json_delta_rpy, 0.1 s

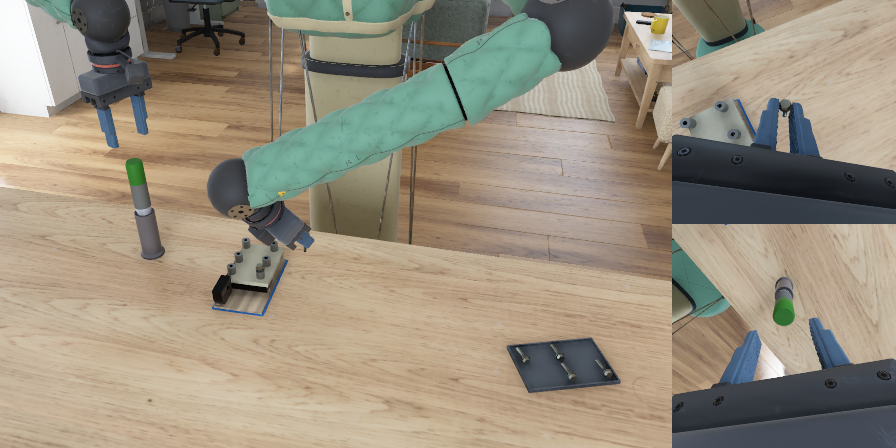R 557 -269 265, 0 0 -100, 94 -34 0, 56. L 592 64 119, -58 28 -77, 57 81 -13, 13. Base. Camera 1413 334 721, -81 -21 -55, -24 97 0

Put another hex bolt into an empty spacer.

{"left": {"position": {"x": -1.1, "y": -18.7, "z": -2.7}, "rotation": {"roll": 1.3, "pitch": 2.4, "yaw": -2.9}, "grip": 0.08}}
